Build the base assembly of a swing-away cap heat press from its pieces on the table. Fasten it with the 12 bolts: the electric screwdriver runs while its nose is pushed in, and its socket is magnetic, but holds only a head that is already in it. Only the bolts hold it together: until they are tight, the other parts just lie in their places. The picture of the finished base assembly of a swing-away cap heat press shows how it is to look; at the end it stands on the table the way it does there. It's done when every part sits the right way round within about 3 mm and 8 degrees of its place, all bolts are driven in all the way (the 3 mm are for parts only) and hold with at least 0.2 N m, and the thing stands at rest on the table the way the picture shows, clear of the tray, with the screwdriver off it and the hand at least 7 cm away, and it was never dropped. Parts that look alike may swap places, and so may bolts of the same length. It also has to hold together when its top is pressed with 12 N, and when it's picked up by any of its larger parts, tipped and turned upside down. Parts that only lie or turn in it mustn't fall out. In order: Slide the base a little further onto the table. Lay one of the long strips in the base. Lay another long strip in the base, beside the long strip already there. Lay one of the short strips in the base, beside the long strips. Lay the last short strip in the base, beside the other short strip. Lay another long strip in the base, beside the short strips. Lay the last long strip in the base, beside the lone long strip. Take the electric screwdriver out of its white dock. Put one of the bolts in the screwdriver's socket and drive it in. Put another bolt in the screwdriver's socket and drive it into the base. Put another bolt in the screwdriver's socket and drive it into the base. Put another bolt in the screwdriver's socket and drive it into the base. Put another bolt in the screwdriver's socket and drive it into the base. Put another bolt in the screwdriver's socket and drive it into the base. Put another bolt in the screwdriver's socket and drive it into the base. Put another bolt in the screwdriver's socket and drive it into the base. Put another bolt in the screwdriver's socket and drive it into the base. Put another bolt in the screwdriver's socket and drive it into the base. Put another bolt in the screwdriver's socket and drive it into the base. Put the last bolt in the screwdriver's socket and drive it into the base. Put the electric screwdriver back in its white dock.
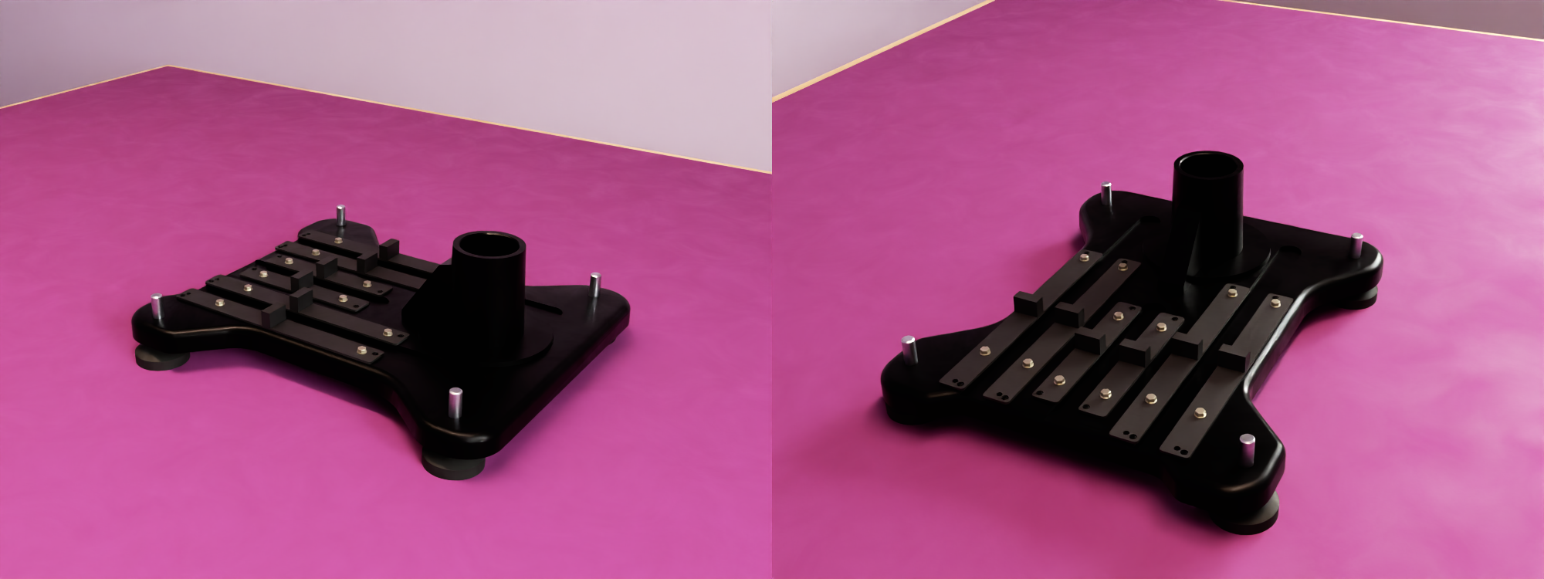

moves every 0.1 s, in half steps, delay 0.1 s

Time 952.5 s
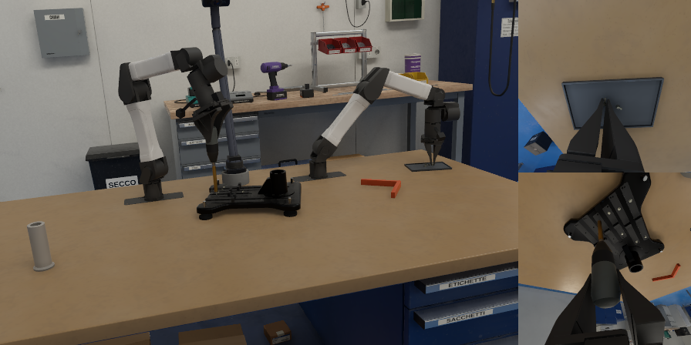C514 R458567612533592479556499583037 L656615686502600501400502507006

L511500506497416494500
R510500493497500494500 L507508504499440496500
R511498494 L500514503500466497500
L496516501500486500500
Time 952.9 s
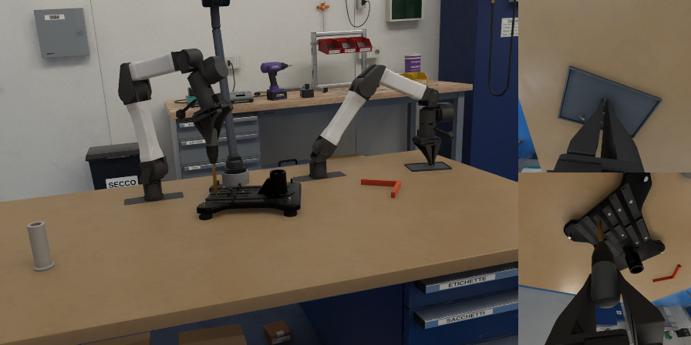C514 R458568612533592479556499583037 L656616687502600501403502475006

R511498494 L497512500500498500500
hold
R513496493
hold
R513498493
hold
R513498493496500493500
hold
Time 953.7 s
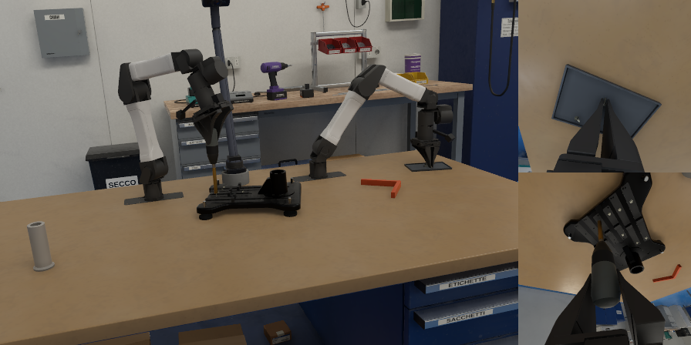C514 R458568612533592479556499583037 L655617687502600501404502473006

R516496493
R517496492
hold
hold
R516496490496500493500
hold
hold
R518498490
hold
hold
hold
R520496489494500491500
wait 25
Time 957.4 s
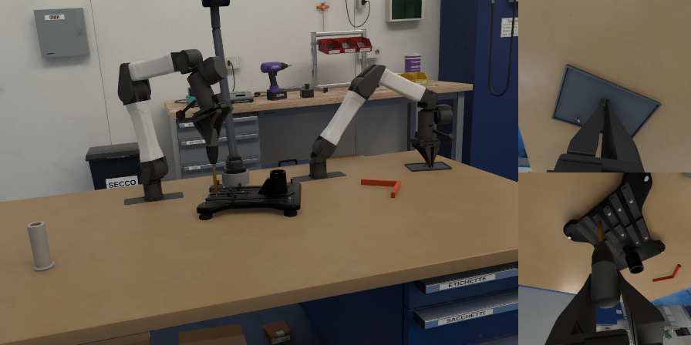C514 R459568612533592479555499583037 L655617687502600501404502473006

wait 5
R518496490 L501502501500500500514
R510494493497500494500 L501502501500500500506
R501492496499500499500
R500490497 L506502503500500497500
R501488499 L504504501
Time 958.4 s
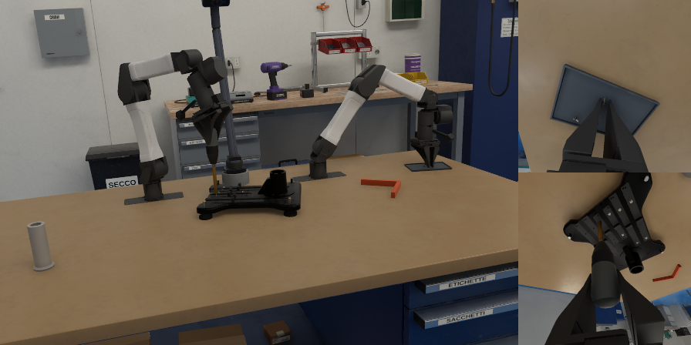C514 R458568612533592478555499583037 L655617687501600500404501473012

R501490501
R504492501499500496500
R507496499
R510498496497500494500
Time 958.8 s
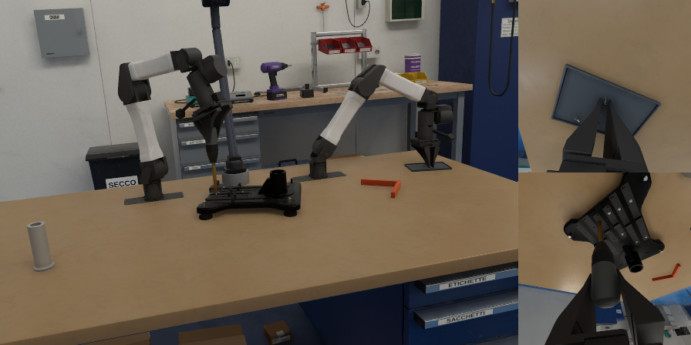C514 R458567612533592479555499583037 L655617687502600500404502473012

R511500494
R514500494
R514500494
R514500494
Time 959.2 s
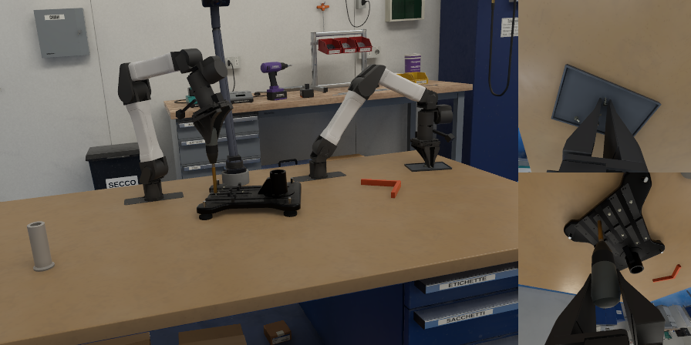C514 R458568613533592479555499583037 L655617687502600500404502473012

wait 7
R514498494
hold
R516498493496500493500
hold
R517496492
hold
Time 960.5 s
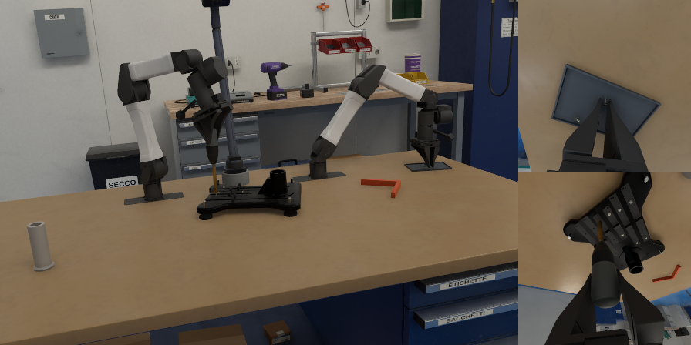C514 R459568613533592479555500584037 L655617687502600500404502473012

hold
hold
R518496490
hold
R521496490
hold
R518496490
R518496490494500491500
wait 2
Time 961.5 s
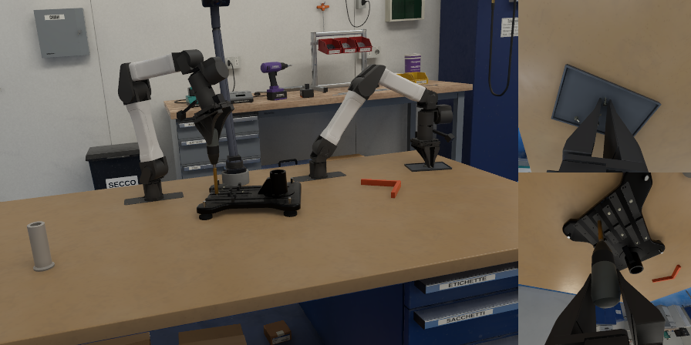C514 R459568612533592479555500584037 L655617687502600500404502473012

R518494490
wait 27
L501502501
R514494492497500491500 L494492497500510500500
R510498493497502494500 L483478491500526500500
R507502496499502496500 L477474486499546501500
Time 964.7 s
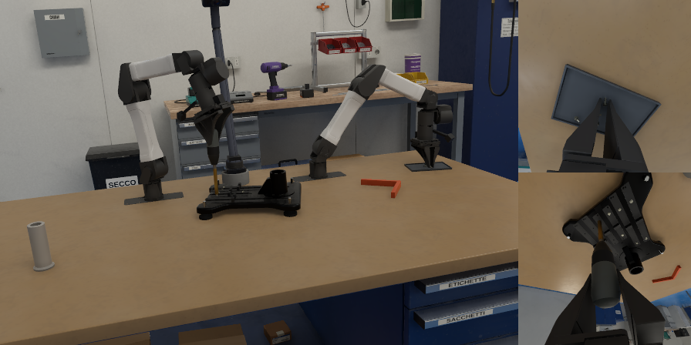C514 R459569612533592478555500584037 L655617687502600500403502474012

R504508499500502497500 L473476481497568500500
R500512500501502499500 L472486480497582500500
R497516503 L469494477497592500500
R497516506503502500500 L468496479497596500500
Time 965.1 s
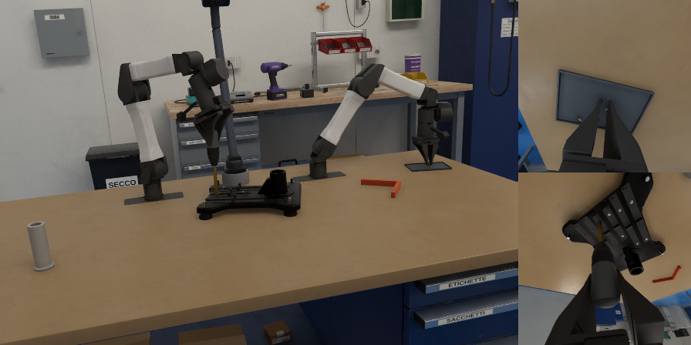C514 R459570612533592478555500584037 L652615685502600500400502500012

R496516507504502501500 L469498483497596500500
R497514506 L470500487497594500500
L472502491497594500497
L473502496497594500500
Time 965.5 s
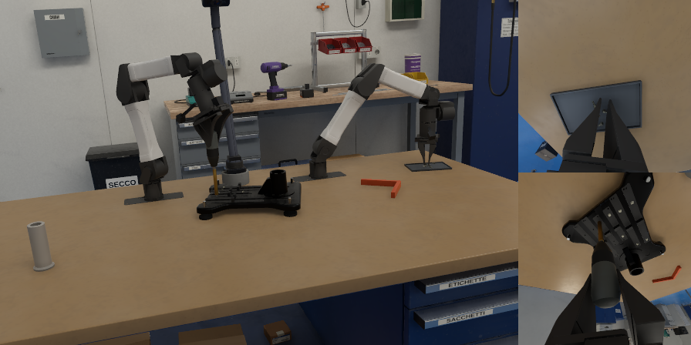C514 R458571613534592478555500584037 L649614682502600499409503540012

L476502498499594499500
L479500501499594499500
L483500503499594499500
L486500506499594499500
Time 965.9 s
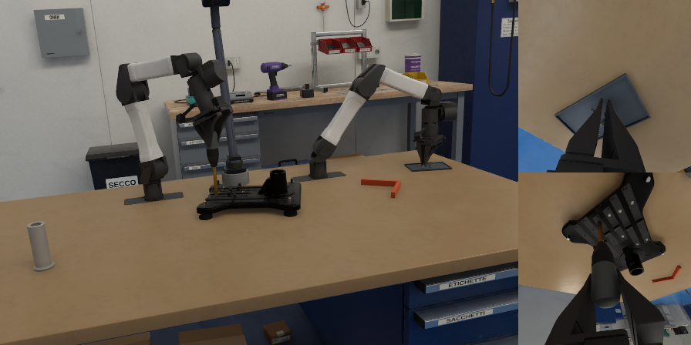C514 R458571613534592478555500584037 L646614682502600498432503573008

L487502507499594499500
L489502508499594499500
L493502510497594497500
L496502510497594497500
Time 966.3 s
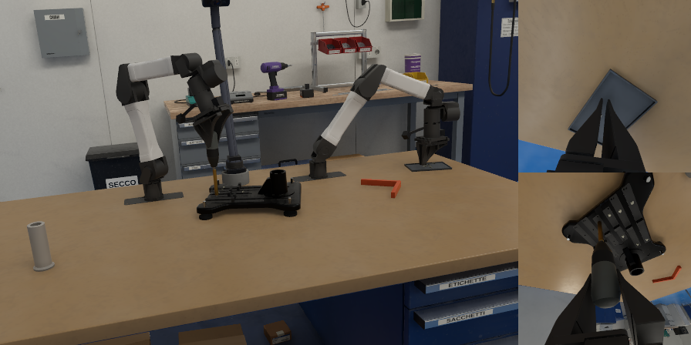C514 R458571613534592478555500584037 L645614683502600497467504594008

L500500508497592497500
L503500509499592496500
L506500509499592496500
L510502510499594496500
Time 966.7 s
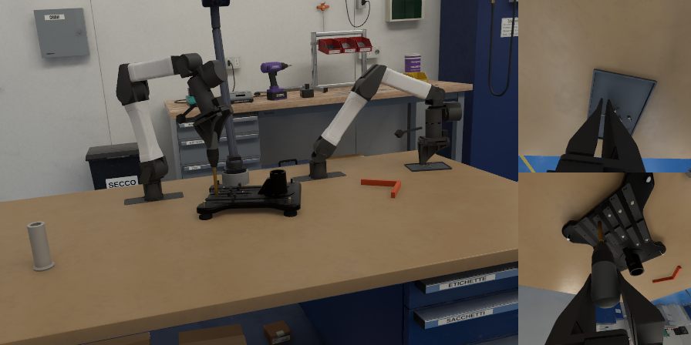C514 R458571613534592478555500584037 L645614684503600496507504600008

L515500510499594496500
L520500509499594496500
L521502507499594496500
L521502504499594496500
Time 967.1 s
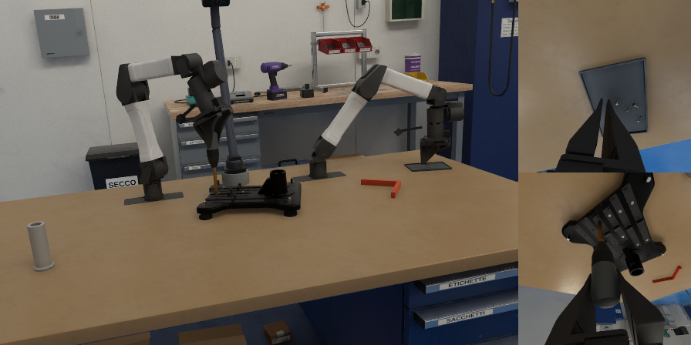C514 R458571613533592478555500584037 L647614685504600495546503589008

L521502502499594496500
L525502497499592496500
L527502493499588496500
L528502492499582496500
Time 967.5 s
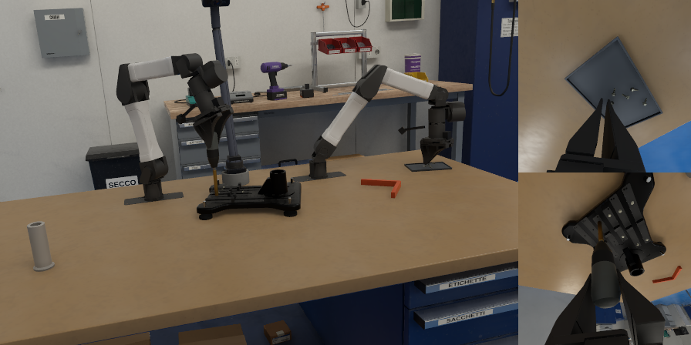C514 R458571613533592478555500584037 L650614685503600494577501563008

L527500490499572496500
L524502490499558496500
L518508490499544496500
L511512492
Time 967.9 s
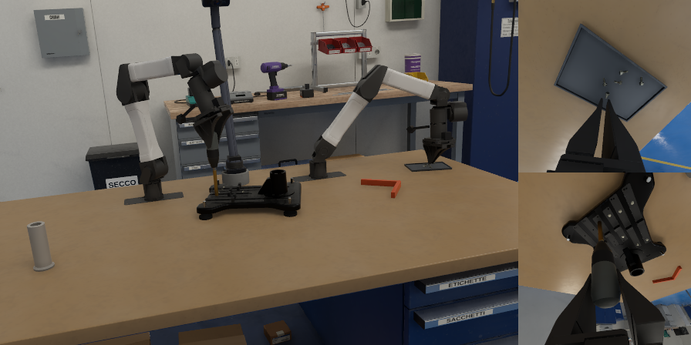C514 R458571613533592478555500584037 L654614684504600493594499534008

L506514492499516499500
hold
hold
L503506494499502499500
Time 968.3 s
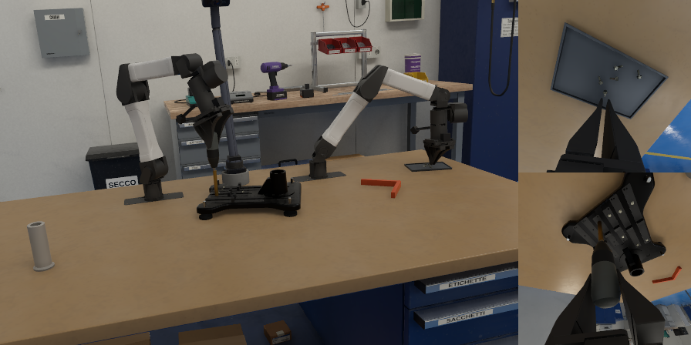C514 R458571613534592478554500584037 L654615683504600492596499528008

hold
hold
hold
hold
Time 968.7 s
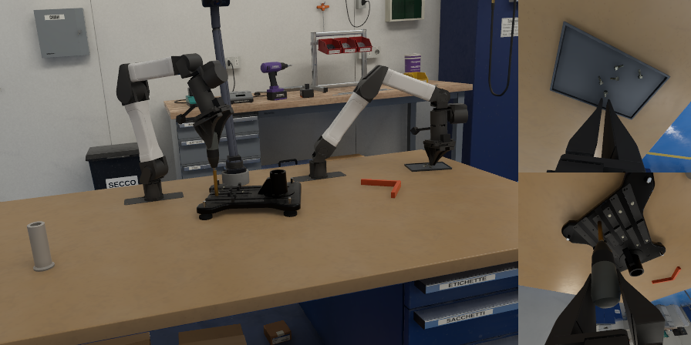C514 R458571613533592478554500584037 L654615683504600492596499528008

L503502497
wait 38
R497496503503506503500 L504502499
R499480499500508500500 L506502500500500497500
R510460485490518493500
R527444465479534481500 L506504500
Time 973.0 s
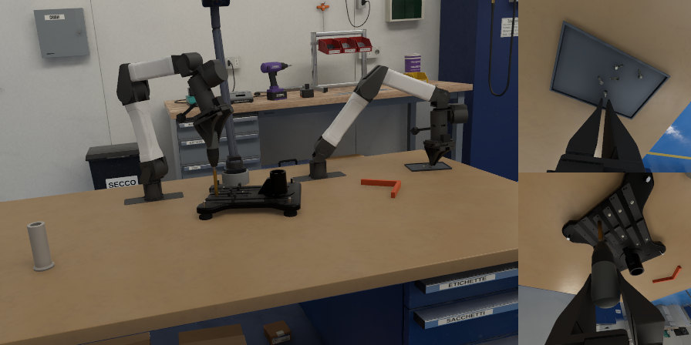C514 R459568612534591477557500582037 L654615683504600493596498528008

R544434448466548469500 L506508500500498497500
R557436435459562456500 L504510501
R566436433455568446500 L503512500
R568432435457568439500 L500514500
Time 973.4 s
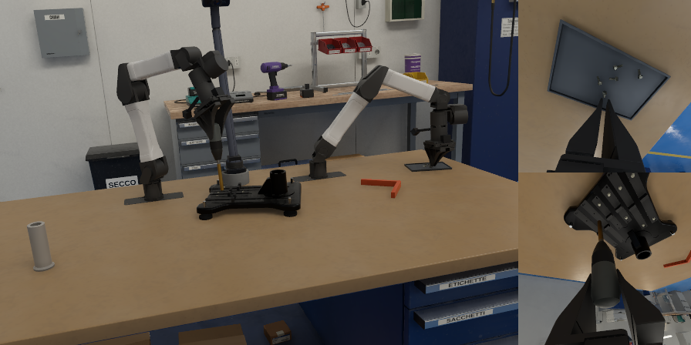C514 R463563608538583459571502570037 L654616683504600493596498528008

R568428441461566432500 L500512500
R564420445464564429500
R560414452468560425500
R555410459471556425500
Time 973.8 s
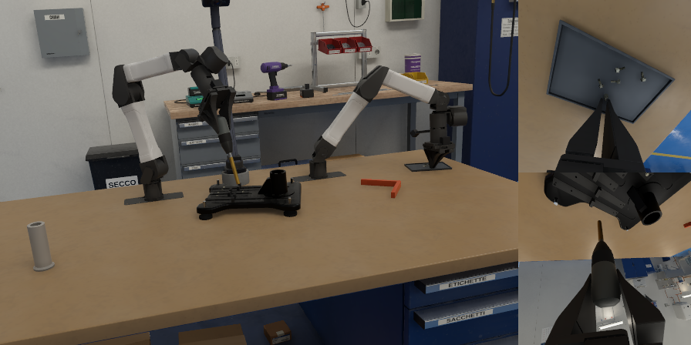C514 R470556604542566438586492550037 L654618683504600493596498528008

R548414466475550426500
R541420473479542433500
R533436482485530445500
R526452492489518460500
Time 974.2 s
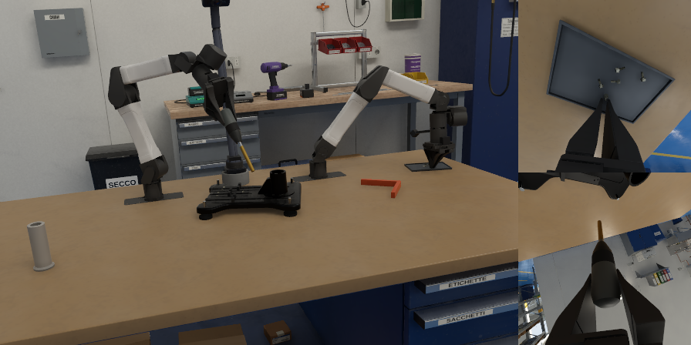C514 R474550602545550426589474537037 L654618683504600493596498528008

R518468499493508476500
R511480503494500489500
R506484503496498493500
hold
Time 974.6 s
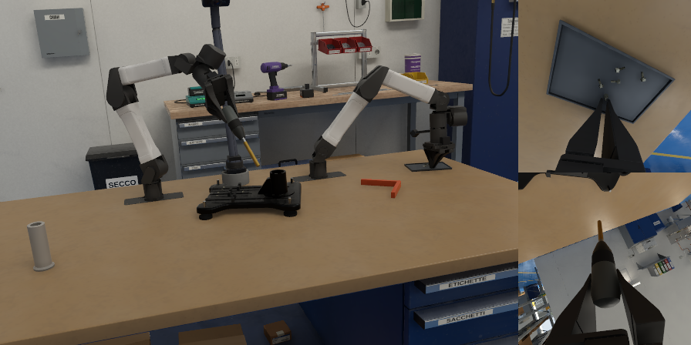C514 R475549603546548425589471536037 L654618683504600493596498528008

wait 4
R507484496
hold
hold
hold
R507484496
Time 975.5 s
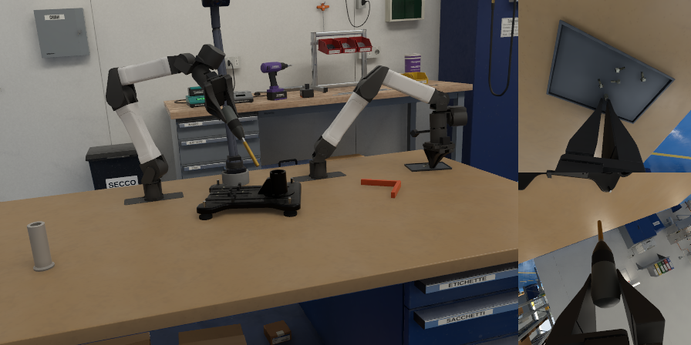C514 R475549603546548425589471536037 L654618683504600493596498528008

hold
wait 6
L503502500499500499492
hold
L507502499500500497500
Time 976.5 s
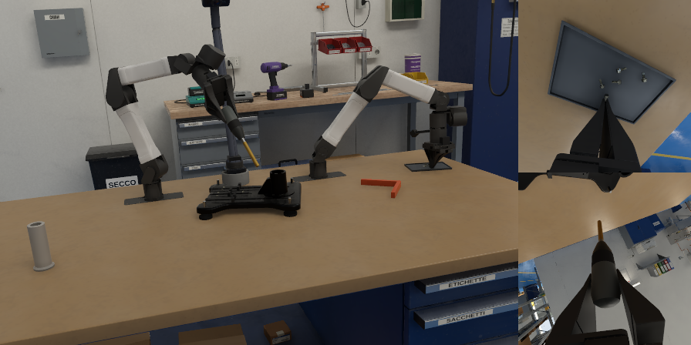C514 R475549603546548425589471536037 L653618684504600493596498529001

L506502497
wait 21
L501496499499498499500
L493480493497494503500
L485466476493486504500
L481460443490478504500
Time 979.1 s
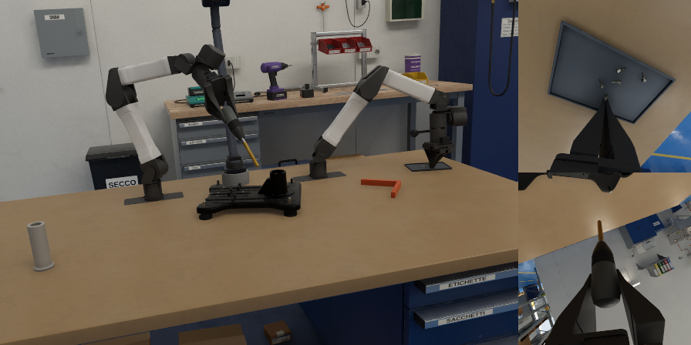C514 R475549603546548425589471536037 L654617683504600492596498529001

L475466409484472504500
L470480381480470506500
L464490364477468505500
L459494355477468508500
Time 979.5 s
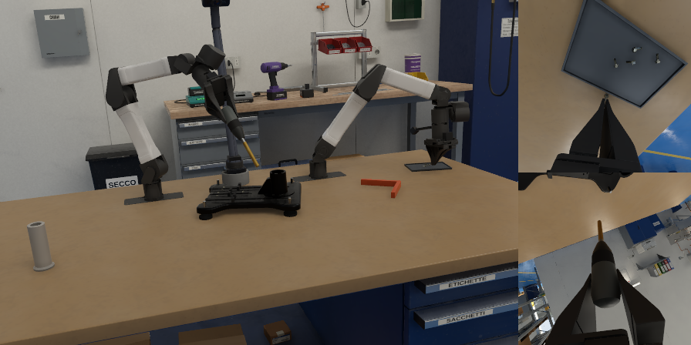C514 R475549603546548425589471536037 L651613671504599488593501537003

L456496353477470508500
L454496354479470510500
L450496358479472513500
L446496362480472514500
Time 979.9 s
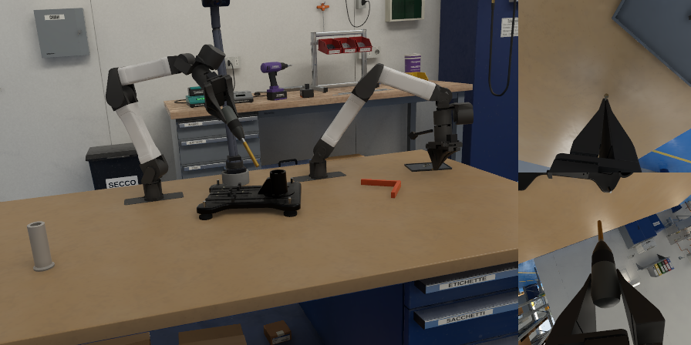C514 R475549603546548425589471536037 L644613648501598478588510546001

L440496365480472517500
L432494368481472518500
L425490369483474520500
L415490371484474521500
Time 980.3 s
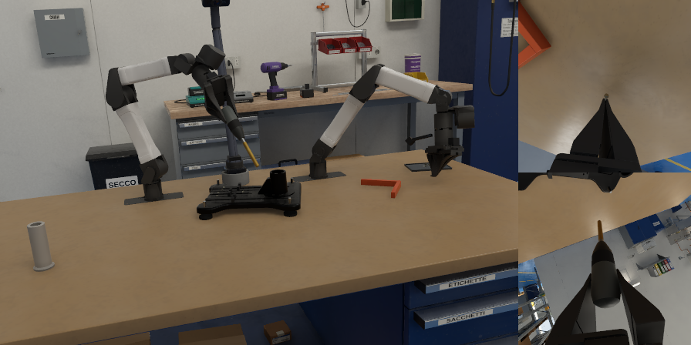C514 R475549603546548425589471536037 L636613631496596472583518552001

L409488373486474523500
L405488378486474525500
L400484382487474527500
L396478386488476528500
